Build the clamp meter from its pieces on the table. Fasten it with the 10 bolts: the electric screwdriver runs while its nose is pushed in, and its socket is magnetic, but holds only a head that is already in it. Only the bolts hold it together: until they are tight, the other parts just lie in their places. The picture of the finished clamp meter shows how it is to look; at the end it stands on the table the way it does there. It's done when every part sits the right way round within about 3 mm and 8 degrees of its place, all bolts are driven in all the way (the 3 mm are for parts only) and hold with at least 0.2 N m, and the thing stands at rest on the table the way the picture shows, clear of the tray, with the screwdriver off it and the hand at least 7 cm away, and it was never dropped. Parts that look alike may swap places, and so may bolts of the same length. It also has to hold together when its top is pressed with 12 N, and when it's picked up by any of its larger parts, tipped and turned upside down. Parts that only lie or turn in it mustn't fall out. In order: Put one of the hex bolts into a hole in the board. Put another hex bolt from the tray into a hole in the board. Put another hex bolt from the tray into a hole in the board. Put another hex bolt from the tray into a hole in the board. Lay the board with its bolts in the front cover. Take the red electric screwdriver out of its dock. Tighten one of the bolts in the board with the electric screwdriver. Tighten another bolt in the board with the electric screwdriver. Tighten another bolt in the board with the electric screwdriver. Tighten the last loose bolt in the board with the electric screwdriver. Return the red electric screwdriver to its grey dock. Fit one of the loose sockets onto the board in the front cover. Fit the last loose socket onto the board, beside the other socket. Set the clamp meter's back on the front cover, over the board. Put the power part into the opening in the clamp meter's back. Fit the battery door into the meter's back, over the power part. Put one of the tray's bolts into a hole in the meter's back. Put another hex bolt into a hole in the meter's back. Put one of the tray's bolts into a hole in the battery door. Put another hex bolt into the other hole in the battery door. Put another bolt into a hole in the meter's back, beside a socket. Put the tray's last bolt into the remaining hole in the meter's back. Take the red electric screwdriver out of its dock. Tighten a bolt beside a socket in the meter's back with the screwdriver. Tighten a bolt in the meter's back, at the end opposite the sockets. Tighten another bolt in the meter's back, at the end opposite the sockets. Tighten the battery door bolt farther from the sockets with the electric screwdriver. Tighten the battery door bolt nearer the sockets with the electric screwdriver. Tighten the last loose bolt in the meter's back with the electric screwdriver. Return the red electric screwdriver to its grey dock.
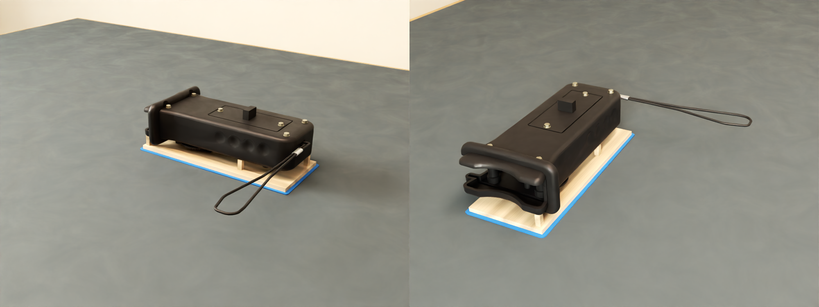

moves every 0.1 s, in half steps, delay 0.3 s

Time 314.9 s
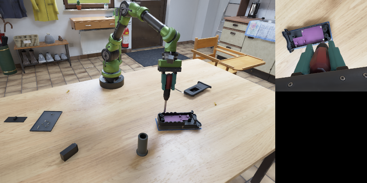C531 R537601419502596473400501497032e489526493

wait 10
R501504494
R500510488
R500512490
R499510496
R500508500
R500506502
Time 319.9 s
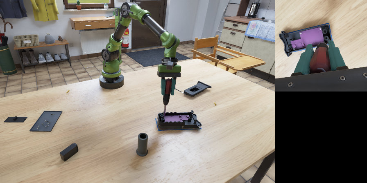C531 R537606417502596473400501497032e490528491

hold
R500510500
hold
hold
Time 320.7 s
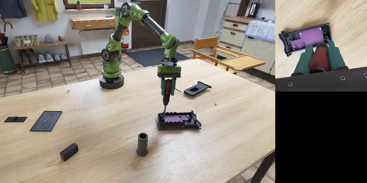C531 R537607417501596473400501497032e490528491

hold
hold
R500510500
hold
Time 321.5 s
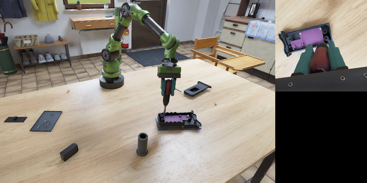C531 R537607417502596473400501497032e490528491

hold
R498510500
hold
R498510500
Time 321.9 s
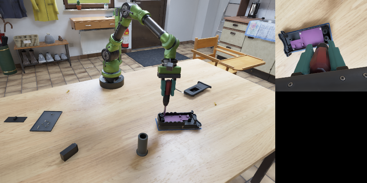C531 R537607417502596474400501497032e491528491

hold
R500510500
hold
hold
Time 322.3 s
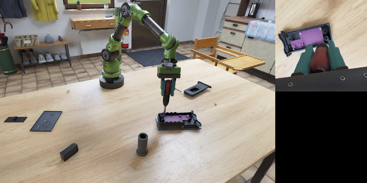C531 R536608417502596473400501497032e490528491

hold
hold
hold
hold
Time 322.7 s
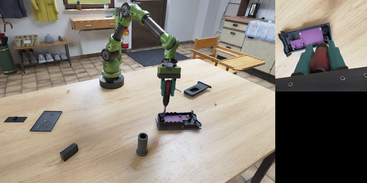C531 R537608417502596474400501497032e491528491

hold
hold
hold
hold
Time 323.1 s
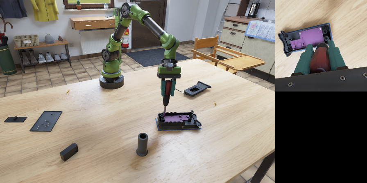C531 R537608417502596474400501496032e491528491

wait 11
R498504500
R498496500
R498494500500498500500
R500498500500492500500
R500478500500490500500
R502438498
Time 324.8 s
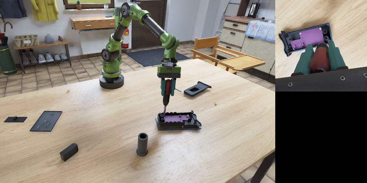C531 R537607417502596473400501497032e490528491

R503432491
R503470481500502500500
R503504469500504500500
R506514459500506500500
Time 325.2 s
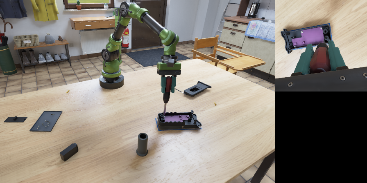C531 R537601417503596474400501491032e488527492

R505512457500506500500
R503510465500504500500
R503506477
R502500490498502500500
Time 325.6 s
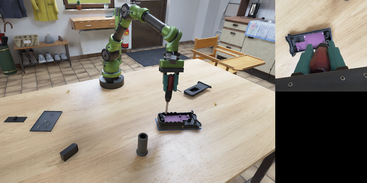C531 R538599410502596474400501494032e491530487

hold
hold
hold
hold
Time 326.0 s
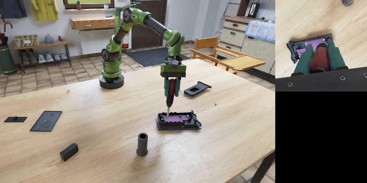C531 R538600405502596474400501497032e493533483

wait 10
R500500500
R497508494
R497518492
R497520494
R500516498
R500510500
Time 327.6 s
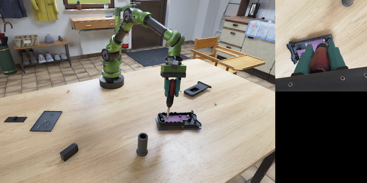C531 R538601405501596473400501497032e494533483

R500506500
hold
hold
hold
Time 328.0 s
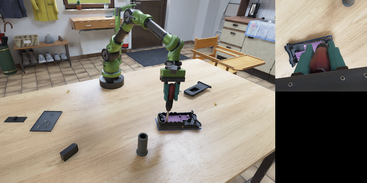C531 R538605404501596473400500497032e494534482

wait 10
R498498502
hold
hold
R500496500
hold
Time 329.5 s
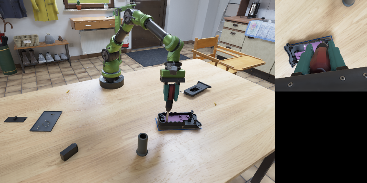C531 R538606404501596473400501497032e494534482

hold
hold
hold
hold
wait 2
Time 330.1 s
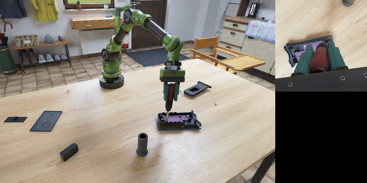C531 R538605404501596473400501497032e494534482

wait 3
R500500500
R500504502
R498506502
R498506502
R498506500
R498508500
R500510502
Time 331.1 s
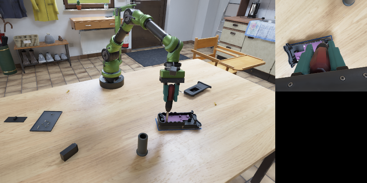C531 R538606404502596473400501497032e494534482

R500512502
R500514500
R498514500
R498512502
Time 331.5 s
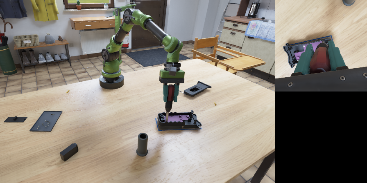C531 R538607404502596473400501497032e494534482

R498512502
hold
hold
hold
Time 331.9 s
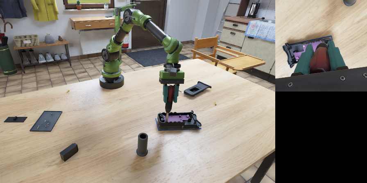C531 R538608404502596473400501496032e494534482

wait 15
R500502502
R500496502
R500498502502494500500
R500494500502490500500
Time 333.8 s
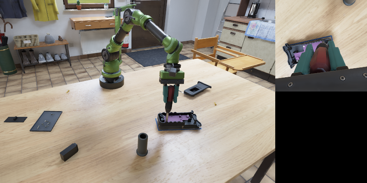C531 R538607404502596473400501497032e494534482

R500460500502492500500
R500426500
R498442500
R498480500
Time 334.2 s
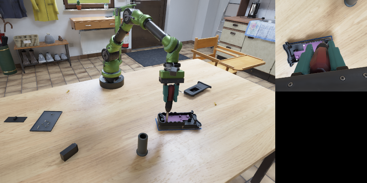C531 R538606404503596473400501492032e493534482

hold
hold
hold
hold
hold
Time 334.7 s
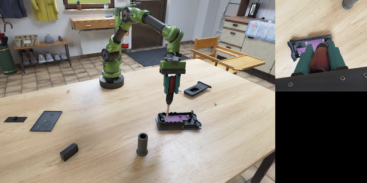C531 R537597404503596474400501491032e492532483

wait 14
R495496495500502500500
R486492486498506500500
R472488474498512498500
R460484464497516496500
R448482455497522496500
R440478451495526497500
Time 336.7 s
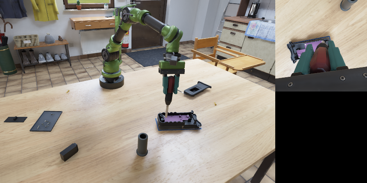C531 R535596402503596473400501494032e491532483

R433476446493526497500
R431474446493526497500
R429474446496526499500
R431476448496526499500e496516472
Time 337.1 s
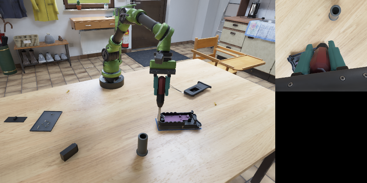C531 R521591390500595469401505514032e488533478

R446484450496522499500
R469490456496514499500
R486500462496508501500
R501506469
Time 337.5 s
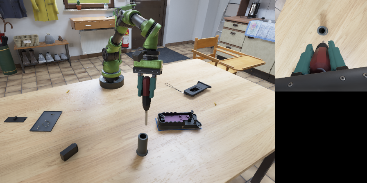C531 R508587380496594467405506531032e486536474

R505506481
R505502491
hold
hold
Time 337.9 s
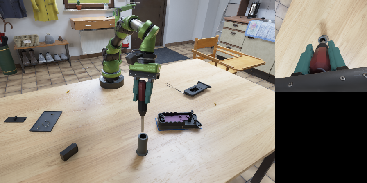C531 R506587372494594466407507536032e487543466

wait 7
R500502500
R502514500502500500500
R504530497504500499500
R503542491506500501500
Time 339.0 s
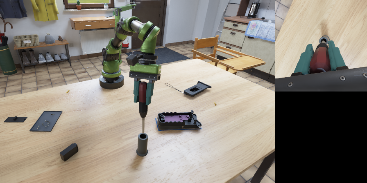C531 R506587372494594465407507535032e487543465

R502548488509500503500
R502550490509500503500
R505550493507500503500
R503544495507500503500
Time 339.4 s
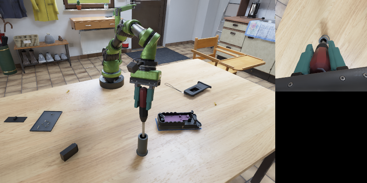C531 R507594371494595468407506536032e488546463

R502538498
R500530498502500500500
R502526498
R500522498
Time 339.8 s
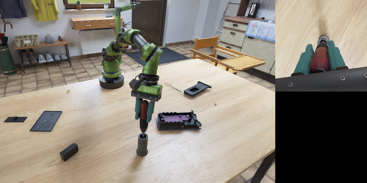C531 R507606369491596474407501536032e489554457

R500518500
R502508500
hold
hold
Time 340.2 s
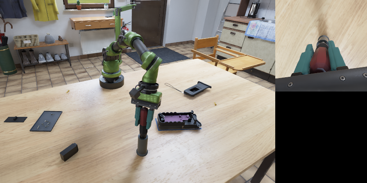C531 R508611368491596475407501536032e489555457

hold
hold
R500500502502500500528
hold
hold
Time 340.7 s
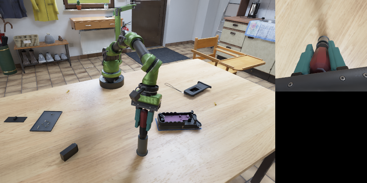C531 R508613368491596475407501536032e490555457

R500500500500500500500
hold
hold
hold
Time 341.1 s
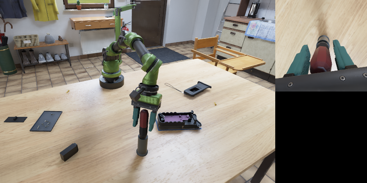C531 R508612368491596475407501536060e490555457

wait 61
R503496506
R507488517
R511478531
R517462542
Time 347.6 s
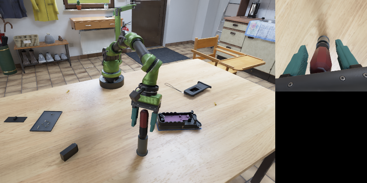C531 R508612369491596475407501536060e490555457

R530460550502504500460
R553472554506514497460
R572492558510522496460
R586508555513528494464
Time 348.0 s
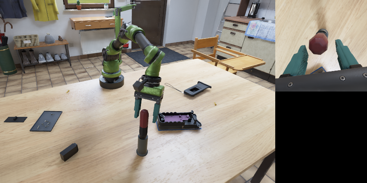C531 R511606376491596475407501536060e491548462

R590518555513530492500
R590522557513530492500
R586522559513530492500
R583522564511530490500
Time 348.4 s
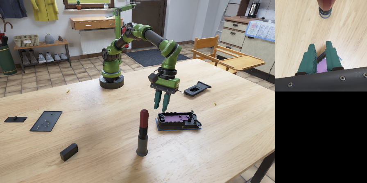C531 R527605388491598484415501552020e497548467

R583520566511530490500
R581520566510530488500
R581520564510530488500
R583520564508528489500
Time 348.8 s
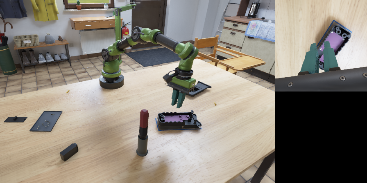C531 R549611404496600495431501573016e506554470

R583520564508528489500e531512528
R583518564508530487500
R583518562506530487500
R583520564506530485500
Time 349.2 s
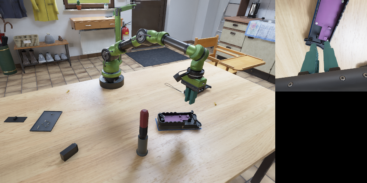C531 R565615416503600502447501585016e511556473

R583522564506530485500
R581524566504530485500
R581522566502530486500
R581520564502532486500
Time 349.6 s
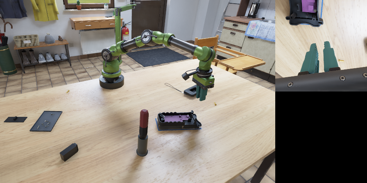C531 R583619431514599504468500595016e517558480

R581518564502532486500
R579514566501532484500
R573516565499530484500
R564518559500528486500
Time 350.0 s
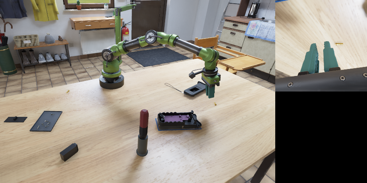C531 R601624445525597502492501600016e522561488

R550522545500522490500
R528528526499512494500
R512526510
hold
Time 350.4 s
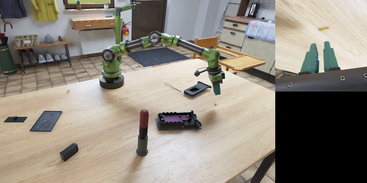C531 R616628459535593495514500599016e527564497

R500502500
hold
hold
hold
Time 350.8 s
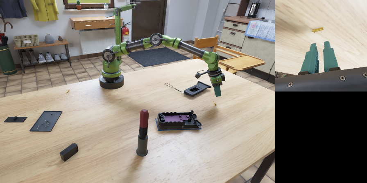C531 R619632461537593494517500599016e529567499

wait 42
R502500500500500498526
R504502497499500492500
R505506495498498486500
R507510495497494478500e488472504
R509512493496494476500
R505522495498496484500
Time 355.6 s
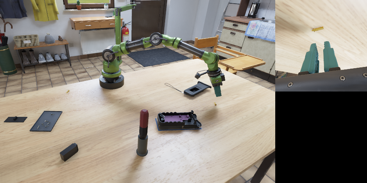C531 R619632461539592493517500599016e529565499

R500532498
R498532500
R498528500
R498516500
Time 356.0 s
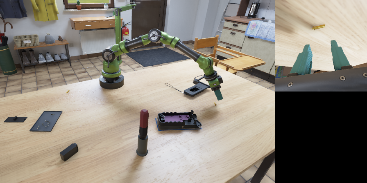C531 R621635459552585493513500599042e526561499

hold
R500500500
hold
hold
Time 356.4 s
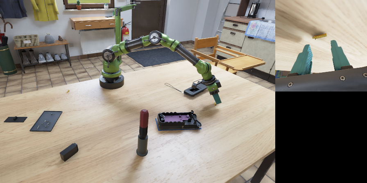C531 R620641460552585493513500599042e527563498

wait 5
R500502500
R500512500
R500522500500498500500
R502522500
R502518500
hold
hold
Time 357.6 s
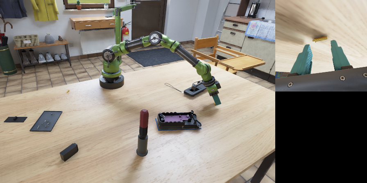C531 R621644460553585493512500599042e527564498

R500500500500500500460
R500500500500500500460
R500500500500500500460
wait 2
R500500500500500500469
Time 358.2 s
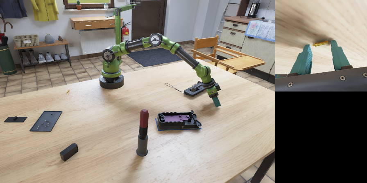C531 R621646460553585493512500599042e528565497

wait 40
R500494500
R500480500
R486474502500502500500
R465476508500508500500
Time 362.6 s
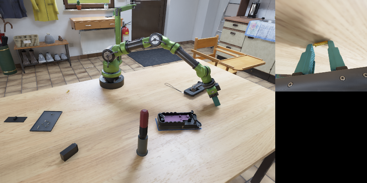C531 R621646460553585493512500599031e528565497

R443484511500514500500
R423490514500518502500
R411496516500522502500
R407496517500524500500
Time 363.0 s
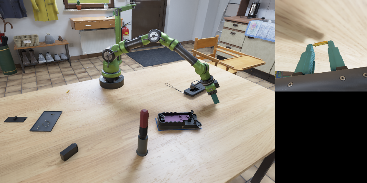C531 R617641460553585492515500599031e525559499

R405498515500522502500
R405500515500522502500
R409500512500522502500
R419500513500520502500
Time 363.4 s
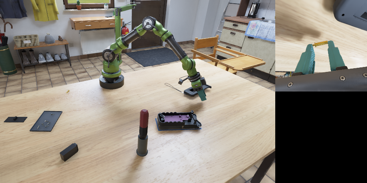C531 R599639463551584483530500595031e516543504

R439508510500514500500
R467522507500508500500
R484528502
R494526501
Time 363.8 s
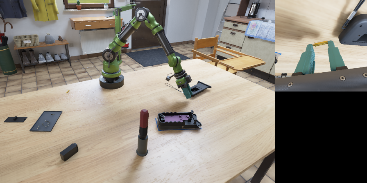C531 R577639467547585475546500589031e505532508

R498518500
R500512500
R500506500
hold
